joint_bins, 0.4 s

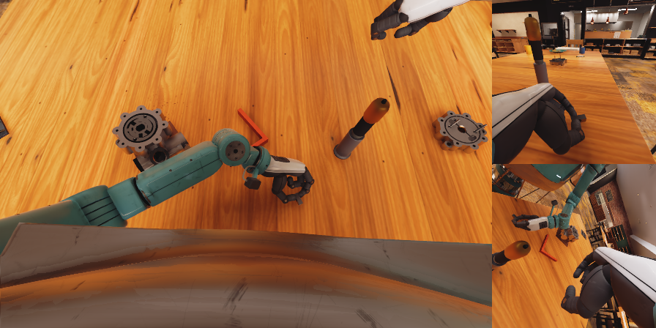R joints 88 57 -77 88 119 -68 -86, 531 -245 283, 35 12 -93, -23 97 3, 10, tips 17 30 107, 18 64 108, 7 44 74. L joints 29 11 -60 89 67 -54 -2, 281 -118 31, -56 -35 -75, -51 86 -2, 1, tips 17 -35 106, 19 -56 108, 6 -45 63. Torso joints 321. Base. Head 3 66. Camera 122 3 593, 40 2 -92, 4 -100 0

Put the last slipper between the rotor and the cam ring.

128 128 128 128 128 128 128 25 128 128 128 128 128 128 128 128 128 150 149 129 149 152 98 89 0 128 129 128 128 127 128 128 128 128 128 128 128 128 128 128
